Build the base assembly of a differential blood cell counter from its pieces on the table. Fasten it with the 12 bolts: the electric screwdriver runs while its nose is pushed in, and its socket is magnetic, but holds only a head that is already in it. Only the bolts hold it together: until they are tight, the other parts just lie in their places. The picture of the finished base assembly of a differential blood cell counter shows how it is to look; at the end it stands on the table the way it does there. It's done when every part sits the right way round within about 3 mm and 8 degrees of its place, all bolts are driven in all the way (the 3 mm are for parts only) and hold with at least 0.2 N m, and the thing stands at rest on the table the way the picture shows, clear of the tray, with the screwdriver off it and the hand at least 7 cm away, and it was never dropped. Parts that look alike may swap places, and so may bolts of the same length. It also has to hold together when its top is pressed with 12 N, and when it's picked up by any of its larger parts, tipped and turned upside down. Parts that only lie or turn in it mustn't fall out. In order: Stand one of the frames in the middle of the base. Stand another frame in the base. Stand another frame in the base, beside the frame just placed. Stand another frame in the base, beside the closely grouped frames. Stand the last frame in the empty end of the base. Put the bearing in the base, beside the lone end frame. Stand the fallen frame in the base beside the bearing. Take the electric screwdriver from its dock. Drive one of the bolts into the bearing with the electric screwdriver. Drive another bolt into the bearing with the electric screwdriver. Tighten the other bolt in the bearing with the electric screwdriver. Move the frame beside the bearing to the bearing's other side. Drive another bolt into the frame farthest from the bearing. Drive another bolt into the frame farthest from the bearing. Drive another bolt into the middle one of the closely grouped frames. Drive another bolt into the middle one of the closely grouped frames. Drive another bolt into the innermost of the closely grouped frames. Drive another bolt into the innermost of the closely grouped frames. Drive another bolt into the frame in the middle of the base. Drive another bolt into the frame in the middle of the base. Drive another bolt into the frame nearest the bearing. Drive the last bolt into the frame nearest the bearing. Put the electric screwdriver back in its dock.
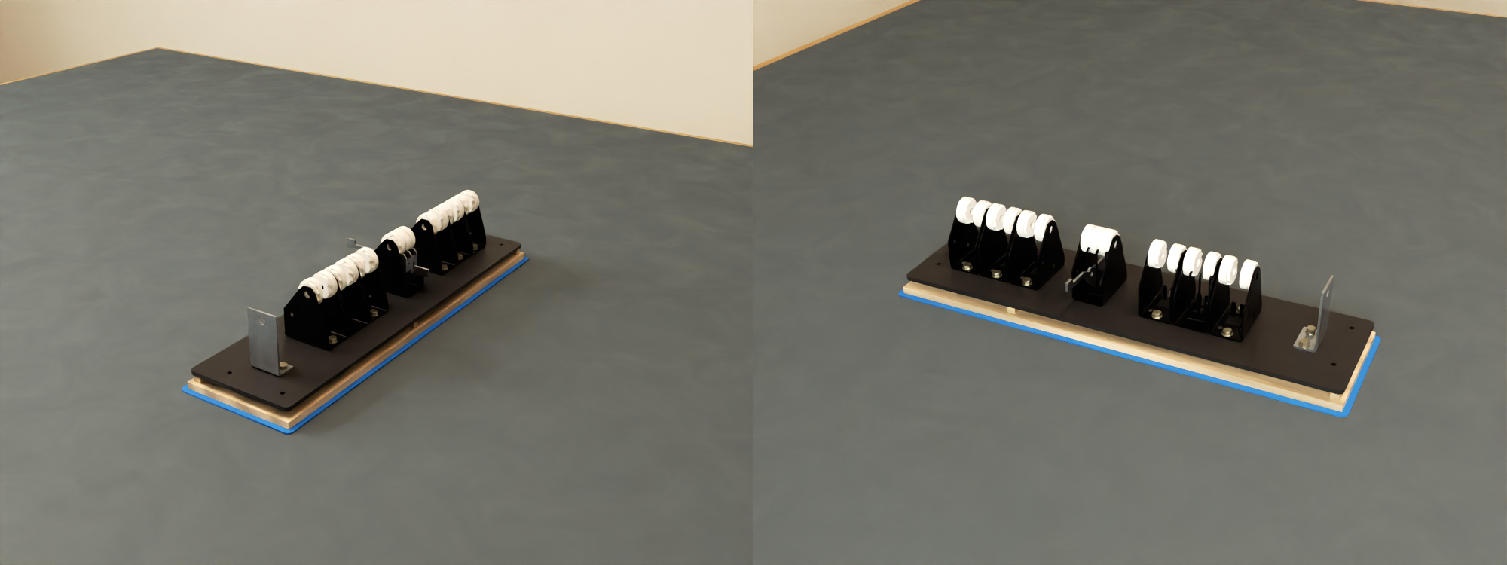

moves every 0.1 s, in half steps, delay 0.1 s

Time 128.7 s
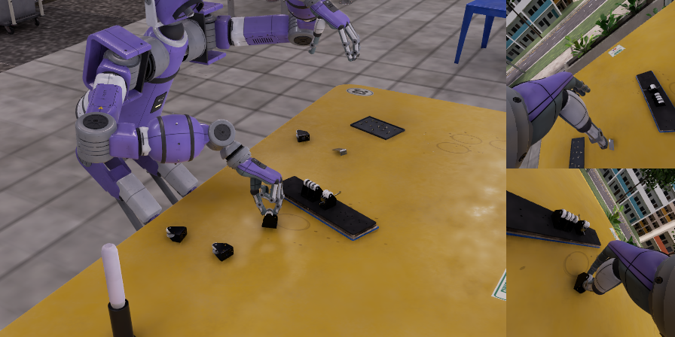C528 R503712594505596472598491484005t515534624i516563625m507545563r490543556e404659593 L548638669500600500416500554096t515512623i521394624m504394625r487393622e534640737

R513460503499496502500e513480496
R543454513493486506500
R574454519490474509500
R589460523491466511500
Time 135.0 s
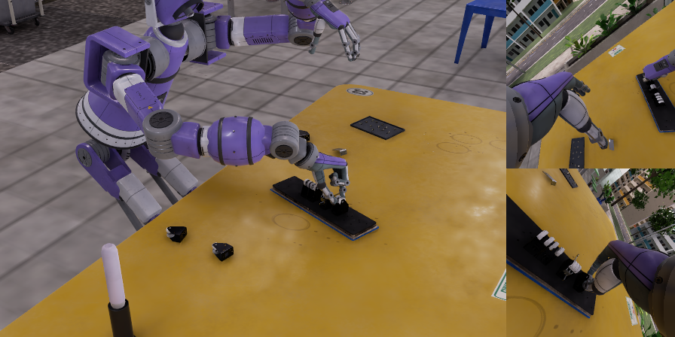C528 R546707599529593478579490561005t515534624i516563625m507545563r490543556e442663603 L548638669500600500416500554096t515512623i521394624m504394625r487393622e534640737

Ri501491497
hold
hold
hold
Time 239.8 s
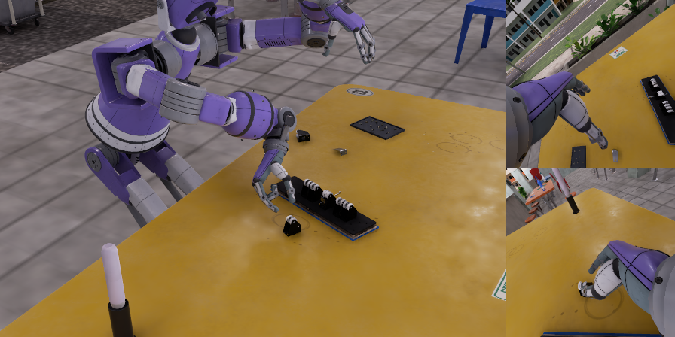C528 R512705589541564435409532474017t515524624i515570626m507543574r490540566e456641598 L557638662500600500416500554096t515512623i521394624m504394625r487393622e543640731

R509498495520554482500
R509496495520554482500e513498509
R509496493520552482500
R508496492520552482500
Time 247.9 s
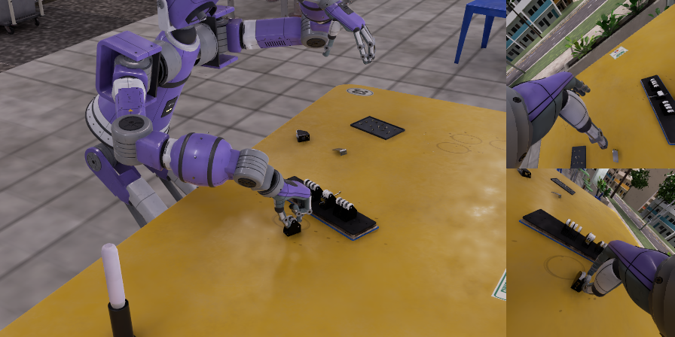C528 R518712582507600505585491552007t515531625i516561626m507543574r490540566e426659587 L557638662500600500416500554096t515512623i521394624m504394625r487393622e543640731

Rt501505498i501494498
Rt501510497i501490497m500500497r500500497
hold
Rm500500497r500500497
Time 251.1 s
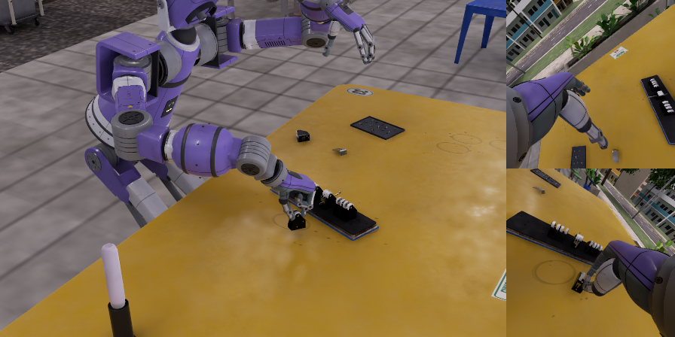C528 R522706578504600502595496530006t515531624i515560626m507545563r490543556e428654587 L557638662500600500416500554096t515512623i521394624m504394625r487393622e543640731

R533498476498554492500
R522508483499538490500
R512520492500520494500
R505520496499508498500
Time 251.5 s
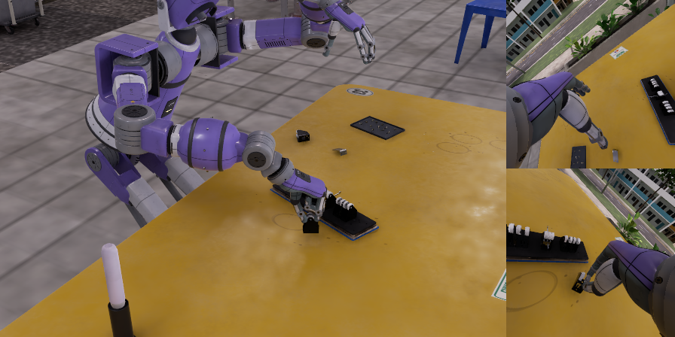C528 R529708574508600500600492497006t515531624i515560626m507545563r490543556e428653587 L557638662500600500416500554096t515512623i521394624m504394625r487393622e543640731

hold
R500502500499500498500
hold
hold
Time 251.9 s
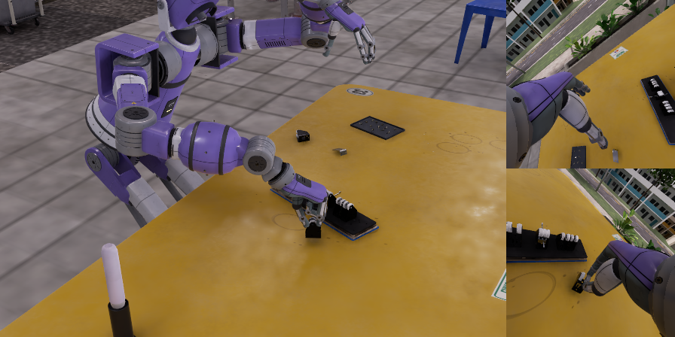C528 R529709574509600499599491496006t515531624i515560626m507545563r490543556e428653587 L557638662500600500416500554096t515512623i521394624m504394625r487393622e543640731

hold
hold
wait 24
R500502500504500499500
R501506498508502498500
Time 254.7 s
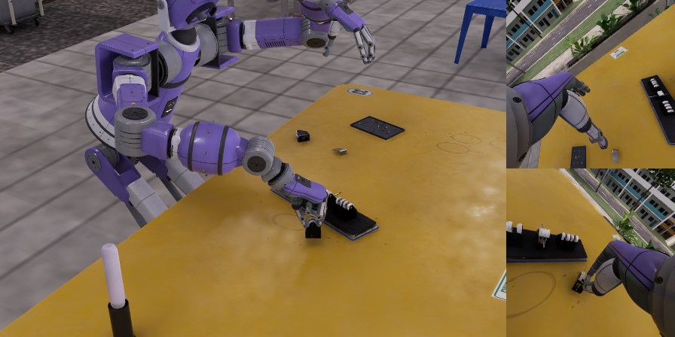C528 R529709574510600500599490496006t515531624i515560626m507545563r490543556e428653587 L557638662500600500416500554096t515512623i521394624m504394625r487393622e543640731

R503510497512502497500
R503510497512500497500
R502510499508500498500
R500508500504500499500
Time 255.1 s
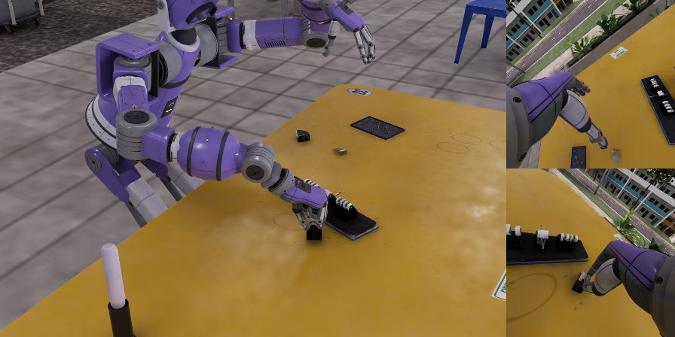C528 R529711573511599507599489495006t515531624i515560626m507545563r490543556e429656587 L557638662500600500416500554096t515512623i521394624m504394625r487393622e543640731

R500506500
R500504500
R500504500
R500504500
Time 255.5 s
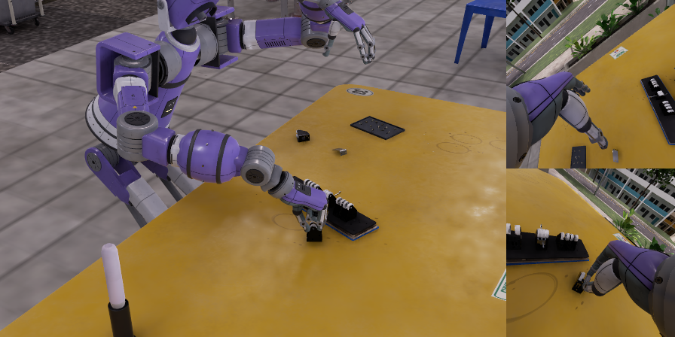C528 R529712574512599508599489495006t515531624i515560626m507545563r490543556e429656587 L557638662500600500416500554096t515512623i521394624m504394625r487393622e543640731

hold
R500500500t500508498
hold
Ri502491497
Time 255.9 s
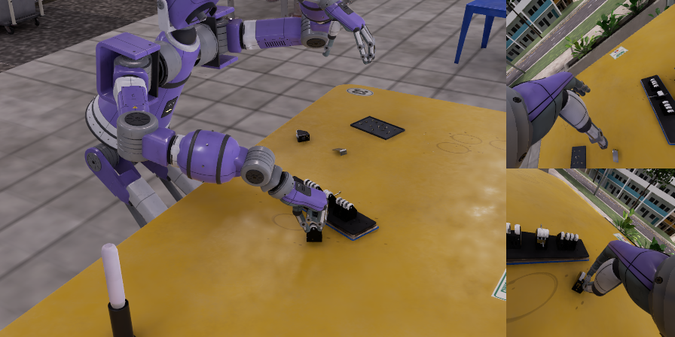C528 R530712574511599508599489495006t515532624i515560626m507545563r490543556e429657587 L557638662500600500416500554096t515512623i521394624m504394625r487393622e543640731

Rt501508498
hold
Ri501491497
hold
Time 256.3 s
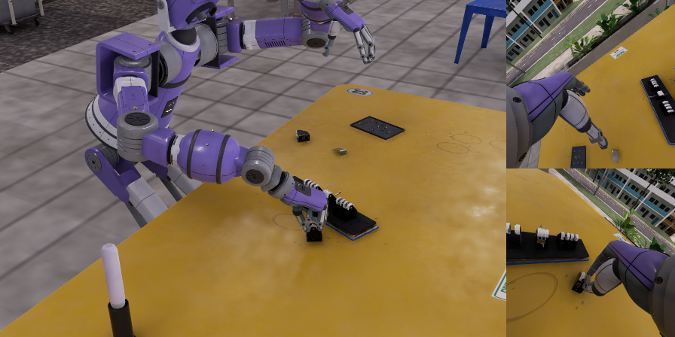C528 R530712574511599508599489495006t515531624i516560626m507545563r490543556e429657587 L557638662500600500416500554096t515512623i521394624m504394625r487393622e543640731

hold
hold
Rt501505499i501495499
Rt500501500i500499500
Rt500499500i500501500
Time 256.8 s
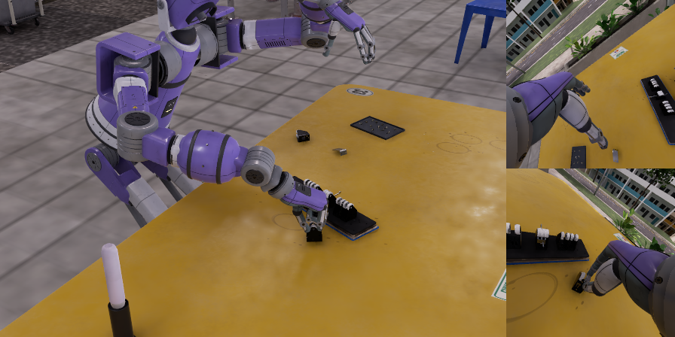C528 R529712574511599508599489495006t515531625i516560626m507545563r490543556e429657587 L557638662500600500416500554096t515512623i521394624m504394625r487393622e543640731

Rt500498500i500501500
Rt500498500i500502500
Rt500497500i500502500
Rt500494500i499507500m500500502r500499503
Rt500495500m500499507r500499505
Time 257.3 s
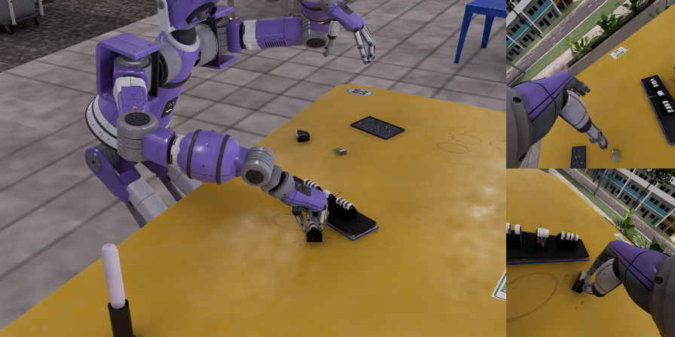C528 R529712574511599508599489495013t515527625i516565626m507545563r490542556e429657587 L557638662500600500416500554096t515512623i521394624m504394625r487393622e543640731

Rm500499505r500499505
Rm500498505r500499506
Rm499498504r500499505
Rr500499504
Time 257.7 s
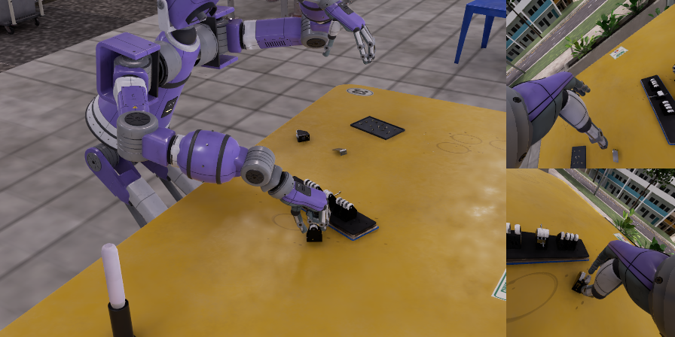C528 R529712574511599508599489495017t514524625i515569626m507543569r490541563e429657587 L557638662500600500416500554096t515512623i521394624m504394625r487393622e543640731

Ri500500499m500500502
Rt501501500m500501502
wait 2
Rm500501501
Rm500501501
hold
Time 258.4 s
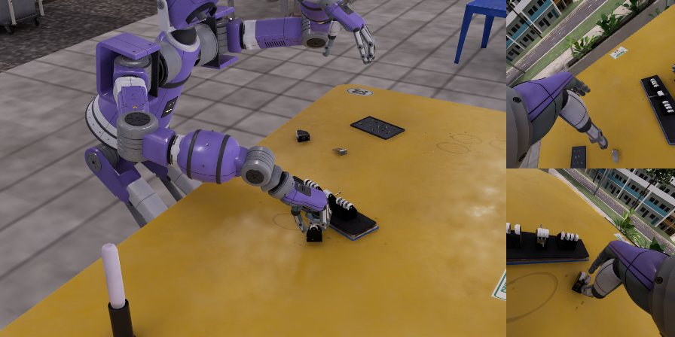C528 R529712574511599508599489495017t515524625i515570625m506543574r490540566e429657587 L557638662500600500416500554096t515512623i521394624m504394625r487393622e543640731

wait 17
R500498500
R499486498
R498472499
R498454499
R498444499
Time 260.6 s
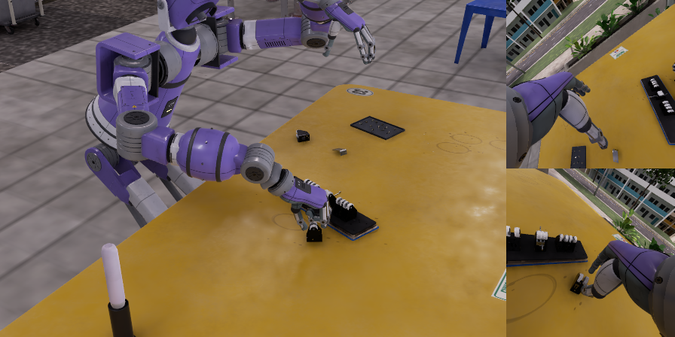C528 R529708573512599508599489495017t515524625i515570625m506543574r490540566e428655587 L557638662500600500416500554096t515512623i521394624m504394625r487393622e543640731

R498444499
R498456499
R498476499
hold
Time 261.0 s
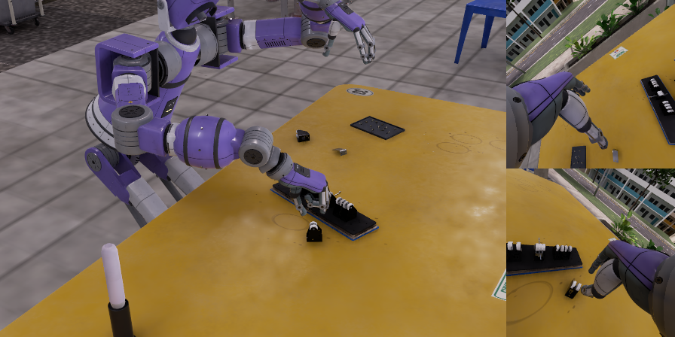C528 R529698573512599508599489495017t515524625i515570625m506543574r490540566e427651587 L557638662500600500416500554096t515512623i521394624m504394625r487393622e543640731

R500500500
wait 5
B500499500
B500495500
B500491500
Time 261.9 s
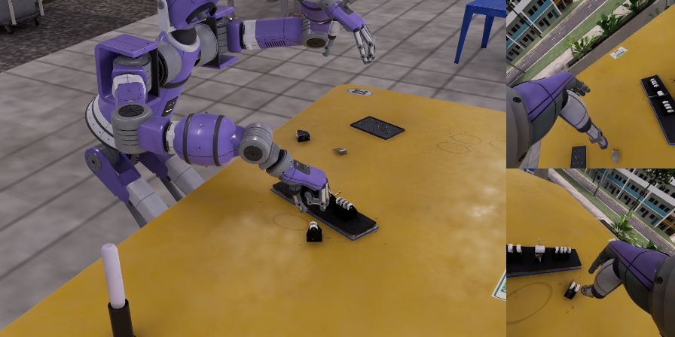C528 R529698573511599508599489495017t515524625i515570625m506543574r490540566e427651586 L557638662500600500416500554096t515512623i521394624m504394625r487393622e542640730

B500485500
B500481500
B500476500
B500473500
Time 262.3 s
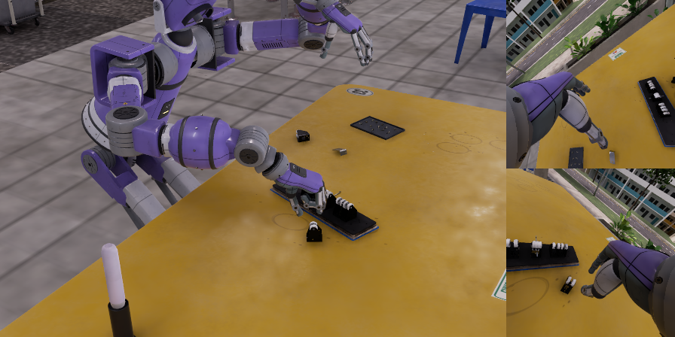C528 R525698568511599508599489495017t515524625i515570625m506543574r490540566e423651580 L553638657500600500416500554096t515512623i521394624m504394625r487393622e538640724

B500469500
B500467500
B500465500
B500463500
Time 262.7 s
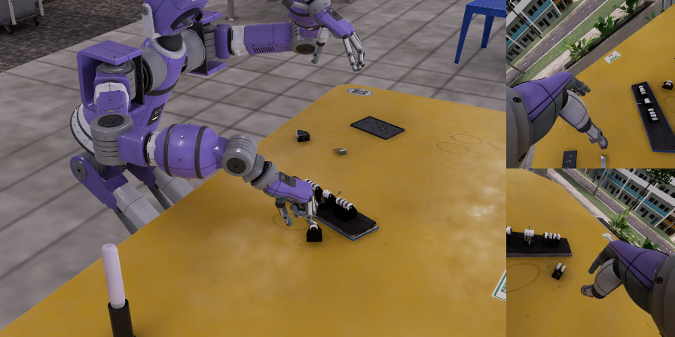C528 R518698556512599508599489495017t515524625i515570625m506543574r490540566e416651568 L546638646500600500416500554096t515512623i521394624m504394625r487393622e531640712

B500461500
B500460500
B500461500
B500462499
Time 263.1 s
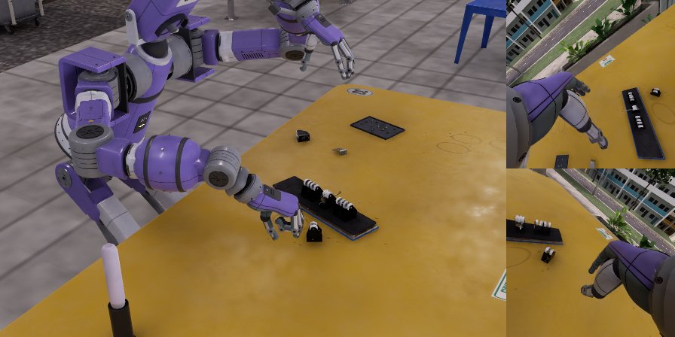C528 R508698541512599508599489495017t515524625i515570625m506543574r490540566e407651555 L536638630500600500416500554096t515512623i521394624m504394625r487393622e522640699

B500463499
B500465500
B500467500
B500469500
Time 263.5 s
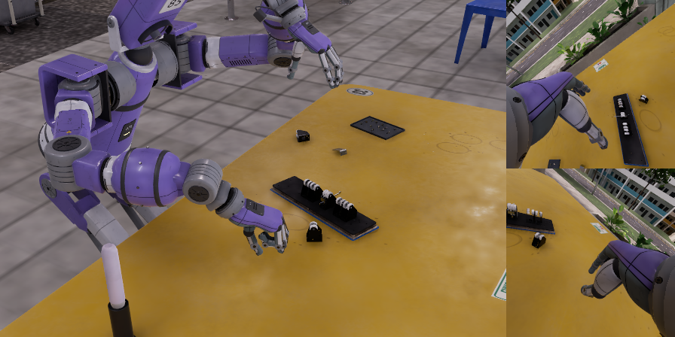C528 R500698528512599508599489495017t515524625i515570625m506543574r490540566e399651542 L529638618500600500416500554096t515512623i521394624m504394625r487393622e515640686

B500473500
B500477500
B500481500
B500486500
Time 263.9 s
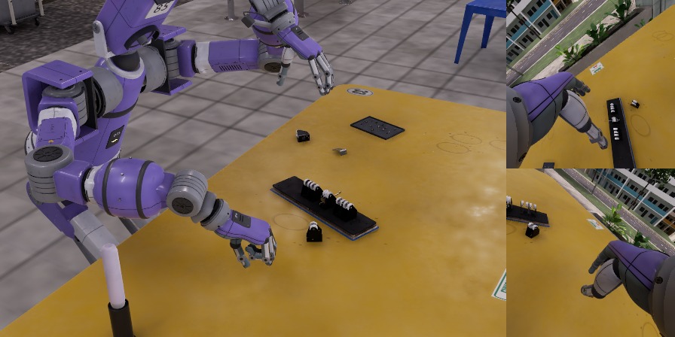C528 R495698521512599508599489494017t515524625i515570625m506543574r490540566e394651534 L524638610500600500416500554096t515512623i521394624m504394625r487393622e509640678

B500490500
hold
hold
hold
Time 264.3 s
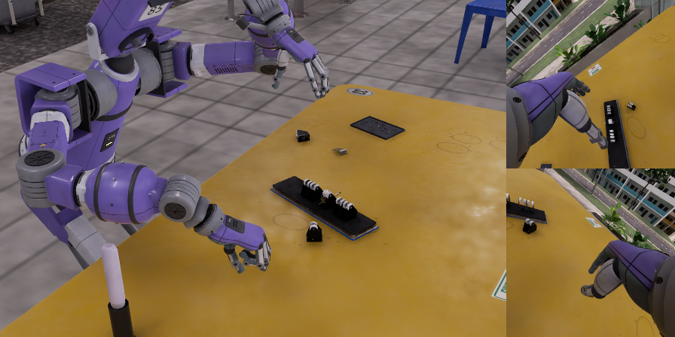C528 R493698518512599508599489494017t515524625i515570625m506543574r490540566e392651532 L522638607500600500416500554096t515512623i521394624m504394625r487393622e508640675

hold
hold
hold
hold
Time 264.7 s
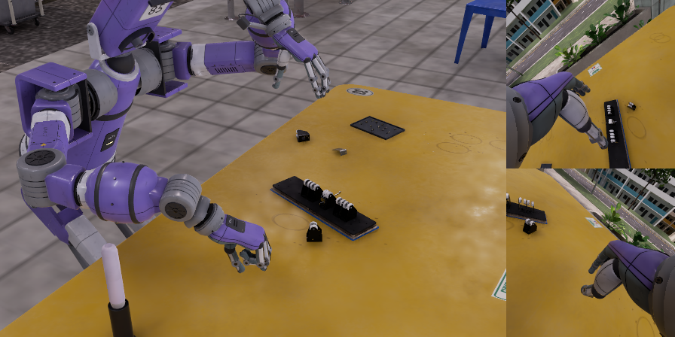C528 R493698518512599508599489495017t515524625i515570625m506543574r490540566e392651532 L522638607500600500416500554096t515512623i521394624m504394625r487393622e508640676

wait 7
Lm500501500
Li498500500m500515500r500508501
Li496500500m500547485r500538496
Li495500500m501555465r502563471
Lm502541453r502553450
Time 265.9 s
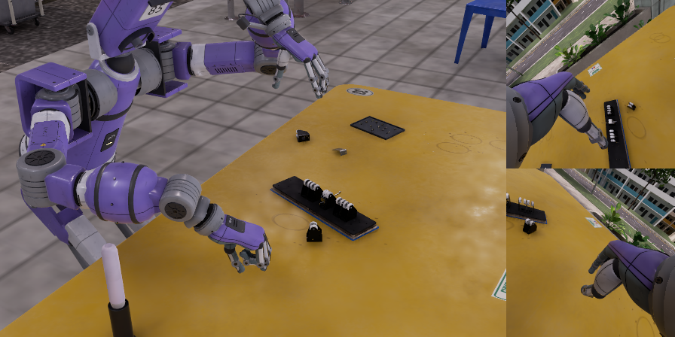C528 R494698518512599508599489495017t515524625i515570625m506543574r490540566e392651532 L522638607500600500416500554080t515512623i517394624m504439610r487434615e508640675

Li498500500m502517465r503527454
Lr501504473
Lm501501495r500500491
Lr500499496
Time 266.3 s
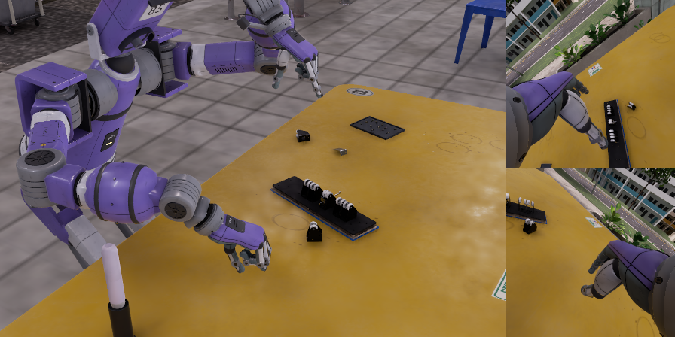C528 R493698518512599508599489495017t515524625i515570625m506543574r490540566e392651532 L522638607500600500416500554072t515512623i515395624m506456576r490460569e508640675

Lm500500499
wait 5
L499506498t500496501i500504501
L501518496498496501500t500490501i500509501e503502512
L503536489496492499500t500490503i500510503m500500499r500500499e504504522
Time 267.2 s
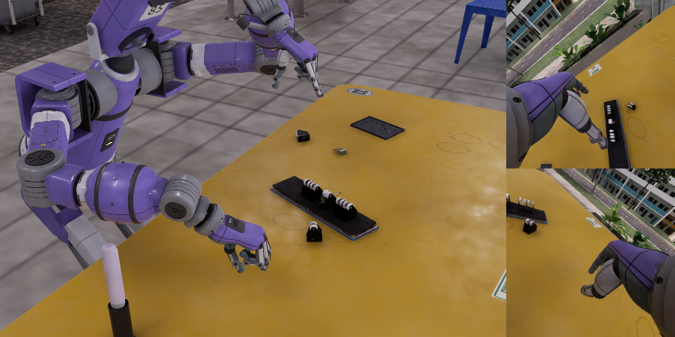C528 R493698518512599508599489495017t515524625i515570625m506543574r490540566e392652532 L522639607500600500416500554068t515510624i515397625m506456574r490459566e508640676

L508556483494486500500t500480502i500519503m500500497r500500497e504508528
L508570477490484501500t500477501i500523502e504508528
L510588475490482501500t501469498i501530498m500500497r500500497e505518526
L509590473490480501500t501477497i501522497m500500497r500500497
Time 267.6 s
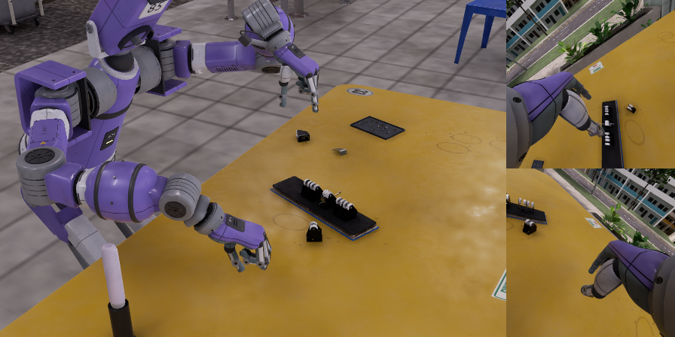C528 R493698518511599508599489495017t515524625i515570625m506543574r490540566e392651532 L523653602500600494410503544025t515481626i516426627m506456571r490459563e509643682

L508588471487480499500t503464487i504534486m500500497r500500497
L508590471487480499500t499503500i499496500m500500502r500500504e499550496
L509592473489480499500i498487502m500500502
L509590473489480499500m500500502
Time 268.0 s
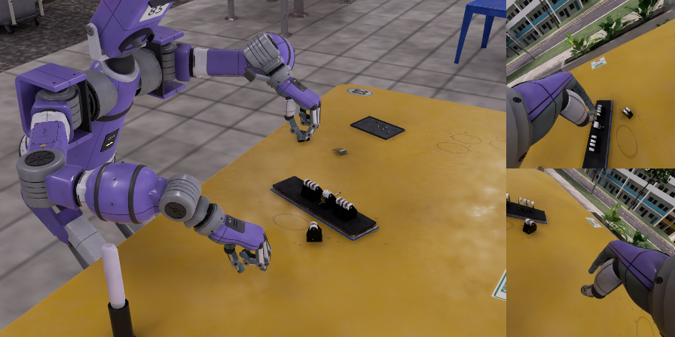C528 R493698518512599508599489494017t515524625i515570625m506543574r490540566e392651532 L525669597502599487405506532000t516464622i516442623m506456570r490460564e509652681

L509588473489482499500m500500502r500500501
L509590473489480499500t500502500
L509590473487480499500m500500502e489548484
L507588471487482499500m500500502
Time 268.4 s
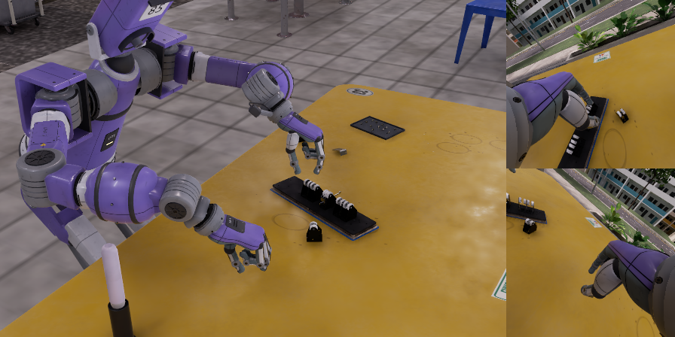C528 R494698518512599508599489494017t515524625i515570625m506543574r490540566e392651532 L527688591504598480402508518017t515475625i515430625m507456573r490460566e507663678

L508584475490482501500
L508572475492484500500
L506550476
L502530479498496499500
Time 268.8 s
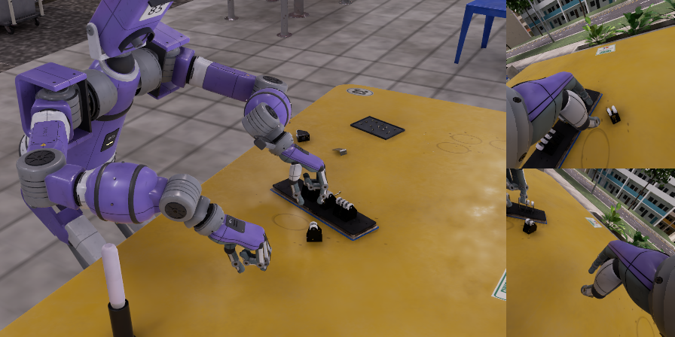C528 R494698518511599508599489494017t515524625i515570625m506543574r490540566e392651532 L529705584507596474400508505017t515476624i515430625m507456574r490460566e504671673

hold
L499502496
hold
L500500500
hold
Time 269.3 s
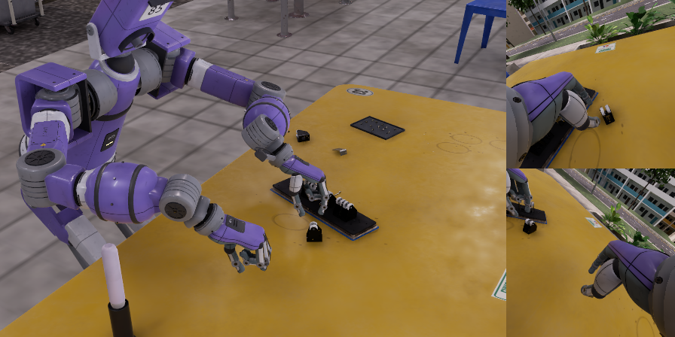C528 R493698518512599508599489495017t515524625i515570625m506543574r490540566e392651532 L529706583507596473400509504017t515476624i515430625m507456574r490460566e503672672

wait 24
L501500496
L502502483
L502504468500498500500
L500510463
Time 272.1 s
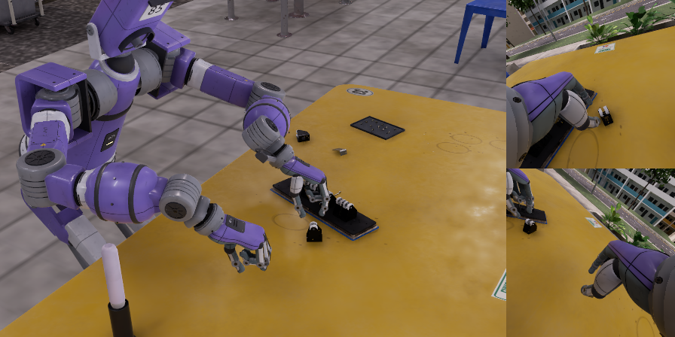C528 R494698518511599508599489495017t515524625i515570625m506543574r490540566e392651532 L529707580507596474400509504017t515476624i515430625m507456574r490460566e502672669

L501516466
L502518479
L502516491499498498500
L501516496
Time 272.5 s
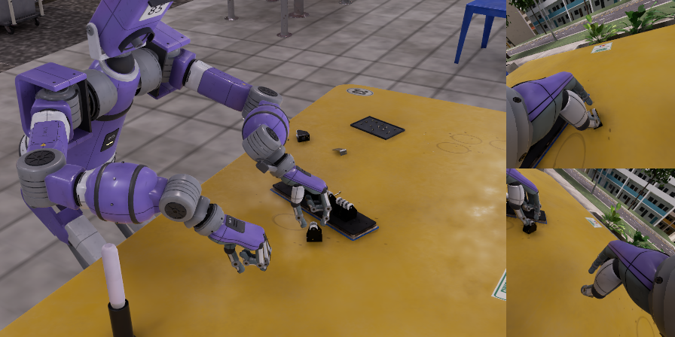C528 R494698518511599508599489495017t515524625i515570625m506543574r490540566e392651532 L529710575508596474400509503017t515476624i515430625m507456574r490460566e500673664

L499514498500500500500
L499508498
hold
hold
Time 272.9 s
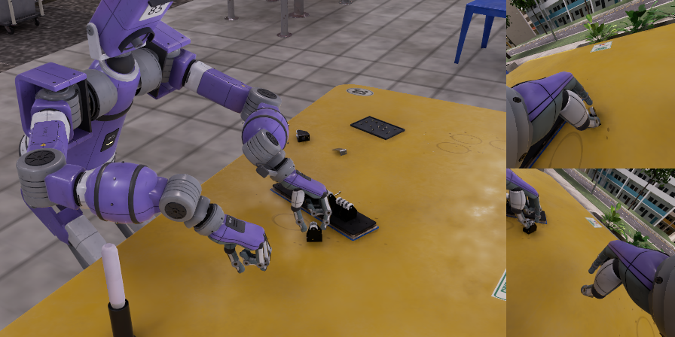C528 R493698518512599508599489495017t515524625i515570625m506543574r490540566e392651532 L529712574508596474400509503017t515475624i515430625m507456574r490460566e500674663

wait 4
Lt500498500
Lt500495500i500504500
Lt500495500
Lt500495500i500504500
Lt500496500i500505500
Lt500496500
